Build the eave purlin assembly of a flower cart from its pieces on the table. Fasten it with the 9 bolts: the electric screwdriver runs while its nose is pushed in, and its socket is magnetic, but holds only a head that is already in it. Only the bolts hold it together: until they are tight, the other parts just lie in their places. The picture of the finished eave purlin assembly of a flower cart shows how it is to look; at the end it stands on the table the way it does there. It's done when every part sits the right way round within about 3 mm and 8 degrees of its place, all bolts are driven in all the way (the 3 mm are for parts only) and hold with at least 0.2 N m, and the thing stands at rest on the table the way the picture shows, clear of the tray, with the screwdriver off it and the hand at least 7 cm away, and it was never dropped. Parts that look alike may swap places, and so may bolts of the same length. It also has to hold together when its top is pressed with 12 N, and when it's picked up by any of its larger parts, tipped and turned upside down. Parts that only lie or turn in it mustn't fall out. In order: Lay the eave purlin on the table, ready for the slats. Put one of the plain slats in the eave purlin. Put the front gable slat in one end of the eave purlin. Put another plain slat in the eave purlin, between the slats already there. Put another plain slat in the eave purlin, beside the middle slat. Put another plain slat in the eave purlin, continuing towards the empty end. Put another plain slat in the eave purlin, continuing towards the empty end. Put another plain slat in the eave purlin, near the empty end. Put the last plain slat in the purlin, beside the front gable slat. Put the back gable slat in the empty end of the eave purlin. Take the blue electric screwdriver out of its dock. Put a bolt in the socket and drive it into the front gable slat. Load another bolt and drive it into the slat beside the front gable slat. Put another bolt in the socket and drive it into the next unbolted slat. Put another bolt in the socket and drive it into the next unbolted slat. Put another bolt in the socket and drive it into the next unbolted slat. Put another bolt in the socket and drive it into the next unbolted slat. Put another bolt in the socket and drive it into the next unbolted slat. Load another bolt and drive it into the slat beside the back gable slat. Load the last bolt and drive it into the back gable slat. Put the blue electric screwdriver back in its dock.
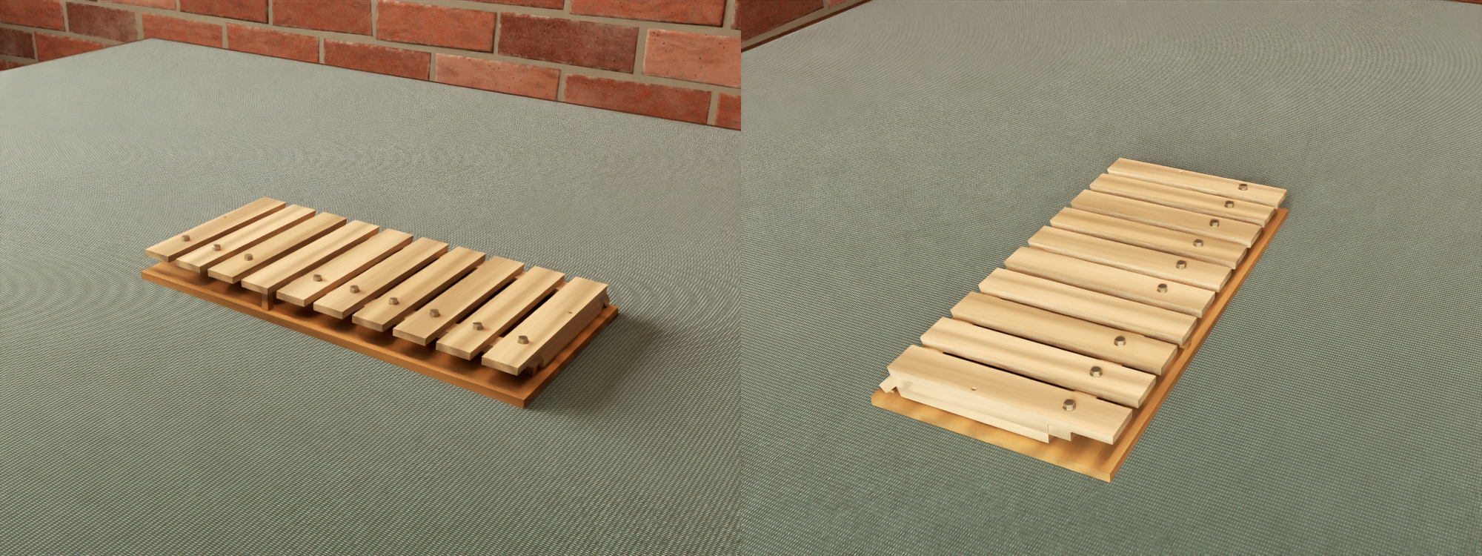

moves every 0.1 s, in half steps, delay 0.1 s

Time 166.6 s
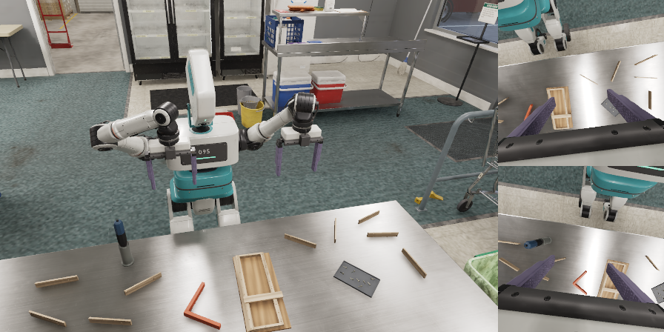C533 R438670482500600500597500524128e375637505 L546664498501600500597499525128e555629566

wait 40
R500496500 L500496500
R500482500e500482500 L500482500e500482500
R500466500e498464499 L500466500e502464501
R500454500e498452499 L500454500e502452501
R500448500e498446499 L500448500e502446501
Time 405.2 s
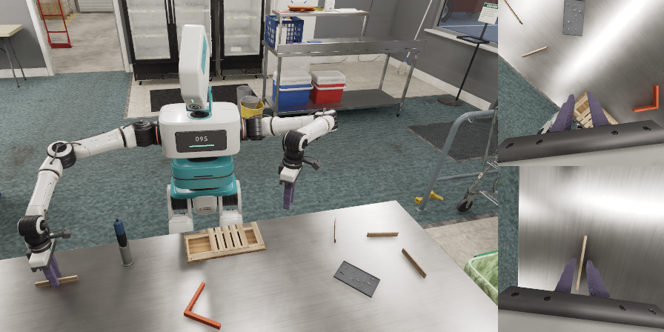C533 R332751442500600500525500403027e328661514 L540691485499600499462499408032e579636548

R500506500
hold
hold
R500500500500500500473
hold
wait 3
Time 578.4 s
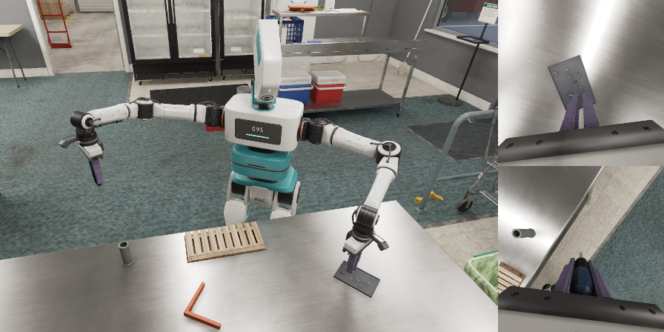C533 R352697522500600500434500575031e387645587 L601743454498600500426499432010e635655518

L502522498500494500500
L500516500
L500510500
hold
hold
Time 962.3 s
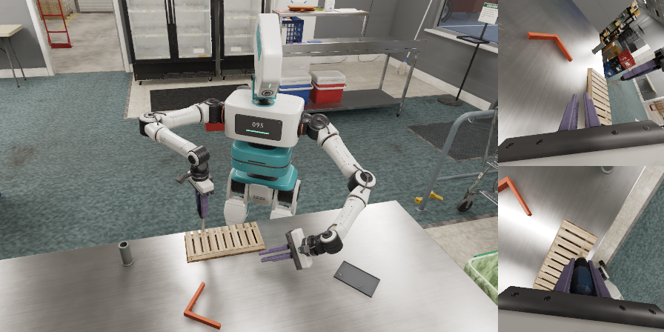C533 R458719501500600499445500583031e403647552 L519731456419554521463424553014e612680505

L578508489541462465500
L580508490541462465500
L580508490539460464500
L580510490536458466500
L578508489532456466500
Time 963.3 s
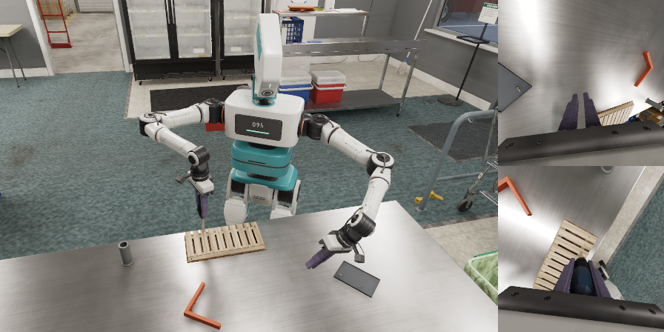C533 R458719501500600499445500583031e403647552 L563734451450586509422461451014e627663510

L582506490522446468500
L582506490518444470500
L580510490516442472500e509480507
L580514490511442473500
L578516487505440472500
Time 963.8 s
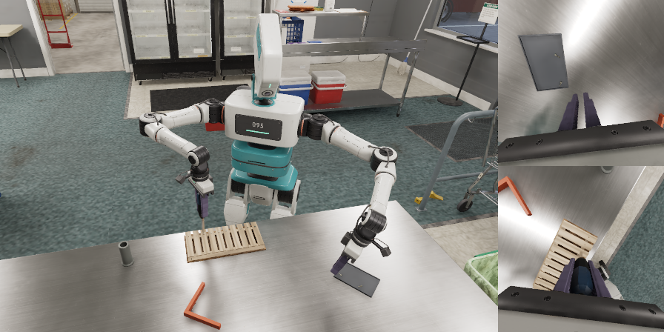C533 R458719501500600499445500583031e403647552 L583736448470595506449489415014e630658512

L580520488503440474500
L578520489503442476500
L568520490501446478500
L556522491500454480500
L541522495502468486500
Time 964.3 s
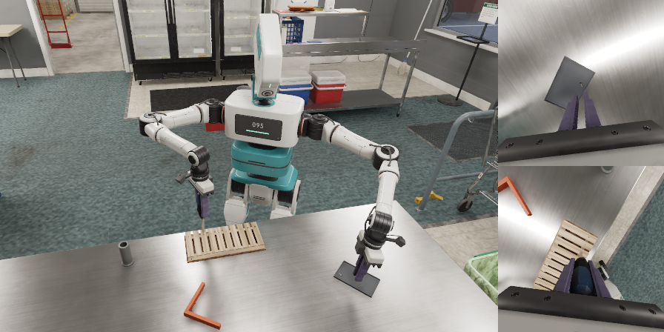C533 R458719501500600499445500583031e403647552 L605742445493600498505499400014e632657514

L525524497501480490500
L512522497
L504518500500498498500
L502512500
L500508500
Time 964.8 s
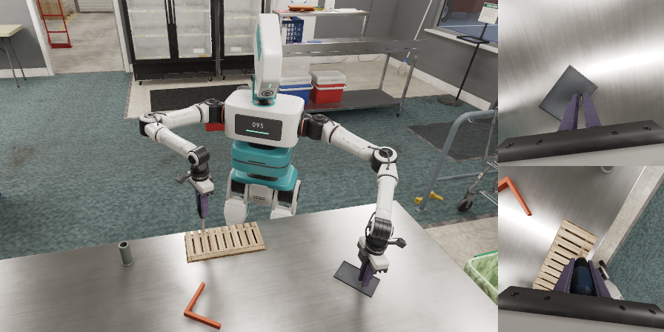C533 R458719501500600499445500583031e403647552 L610748444500600499518499402014e631658513

hold
hold
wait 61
R502500500 L500506500
L500512500500502500500
R500502500 L500516502
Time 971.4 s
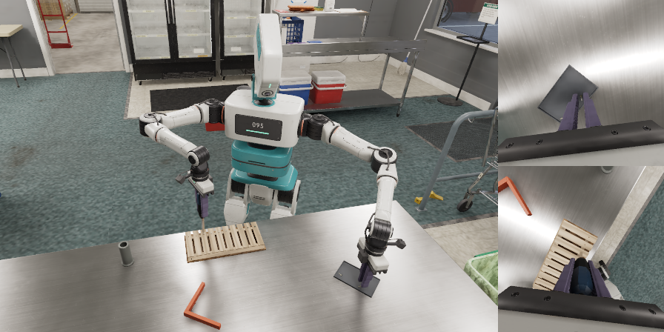C533 R458719501500600499445501583031e403647552 L610749444500600499518499402014e630659513

R500502500 L500516502
R500502500 L500512500
R500502500 L500508500500502500486
R500502500 L500504500
R500502500 L500502500
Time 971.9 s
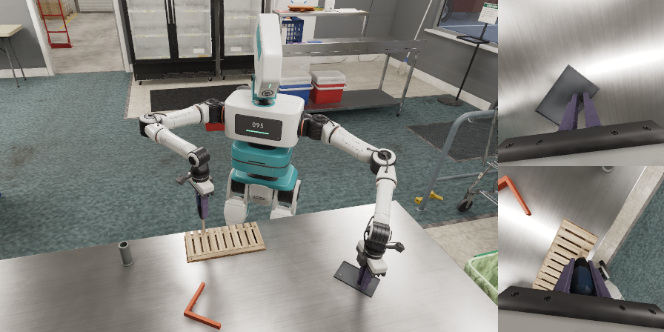C533 R458720501500600499445500583031e403648552 L610752444500600499516499401014e630660512

R500502500
hold
hold
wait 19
R502500502 L500496500
R502504502 L502494502
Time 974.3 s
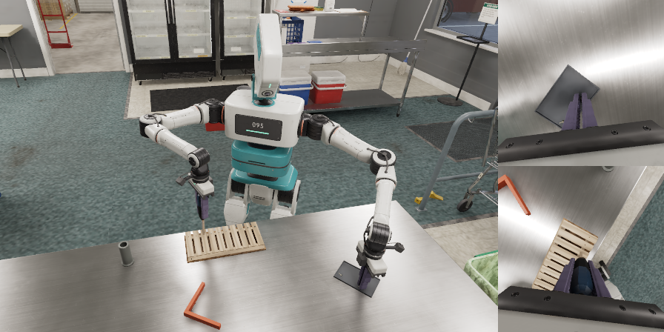C533 R458721501500600499445500583031e403648552 L610753444500600499516499401006e630660512

R500508500 L507492505
R500508500 L509494509
R500510500 L509498509
R500514500 L509504507500500500506
L507508507
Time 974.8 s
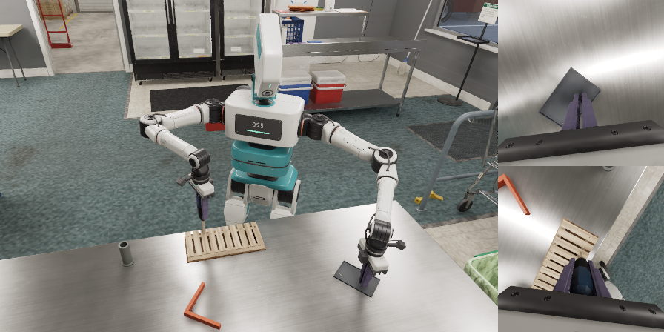C533 R458722501500600499445500583031e403649552 L611751446500600499516499401006e631660514

L503508504500500500515
L502506502500500500503
L500502500500500500503
R500510500
L500500498
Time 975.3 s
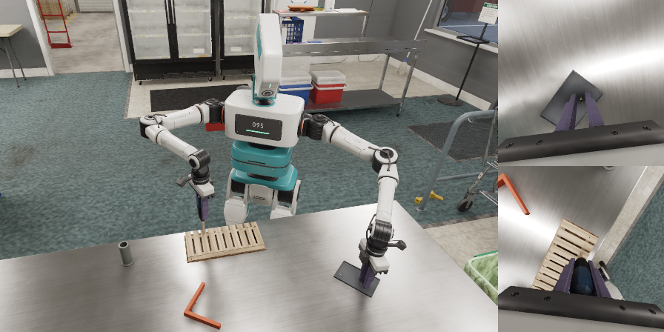C533 R458723501500600499445500583031e403649552 L613753447500600499516499401021e632660515

hold
hold
hold
L498500500
L494500499
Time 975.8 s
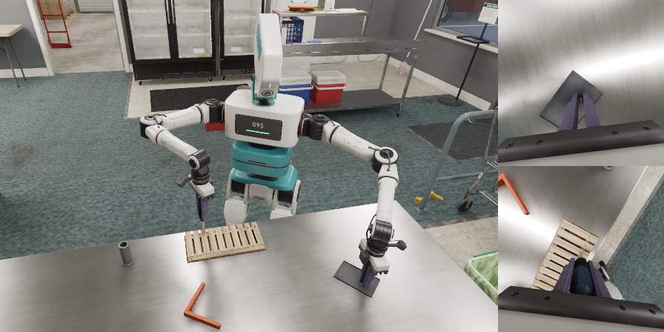C533 R458723501500600499445500583031e403649552 L613753447500600499516499401013e632660515

L490500499
L486500496
L484500496
R500510500 L486502496
L488504499
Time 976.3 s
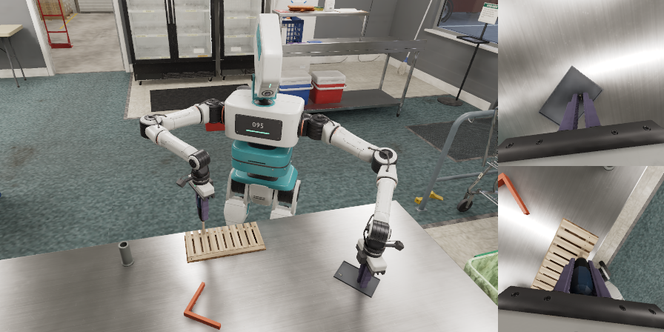C533 R458723501500600499445500583031e403649552 L610753446500600499516499401013e631660514

L492506499
L496504500500500500497
L496506500
R500510500 L496506500500500500494
hold
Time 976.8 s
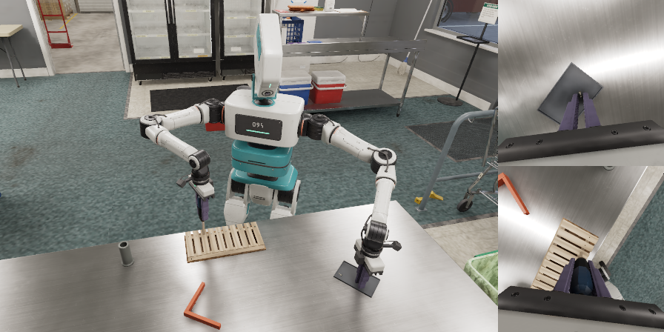C533 R458723501500600499445500583031e403649552 L608753446500600498516498401013e631660513

hold
hold
L500506498500500500495
hold
R500510500
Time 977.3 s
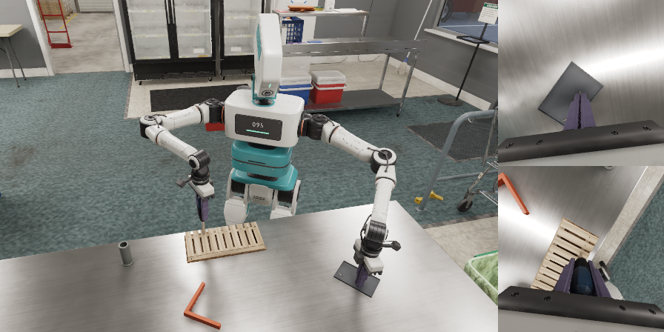C533 R458723501500600499445501583031e403650552 L608753446500600499516499401002e631660513

hold
L502502498
L502496498
L498484500500504502500
L485472504500512504500
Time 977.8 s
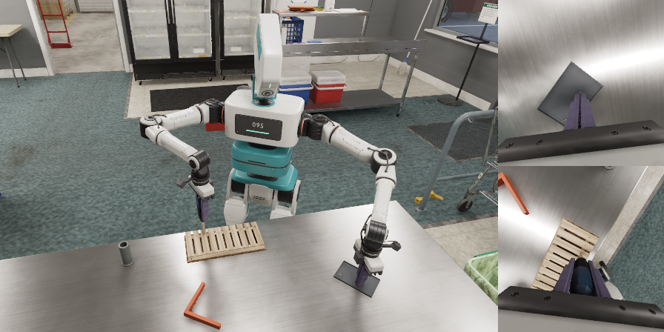C533 R458723501500600499445500583031e403650552 L608753446500600498516499401002e631660513

L473466509499522506500
L456466513501536508500
R500510500 L440468517501548512500
L429472521500556516500e502488502
L422476525500560518500
